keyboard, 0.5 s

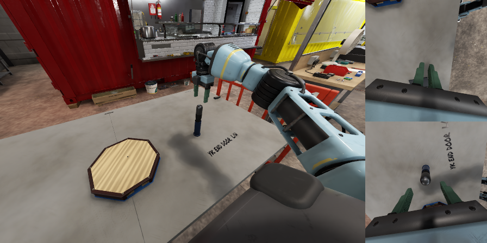R 94 292 581, 0 100 0, 53 0 -85, 70. L -493 305 -1, 0 100 -1, 28 -1 -96, 12. Base. Head -32 38. Camera 561, 0 62 79, 100 0 0

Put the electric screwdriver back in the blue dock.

R> d1 r6
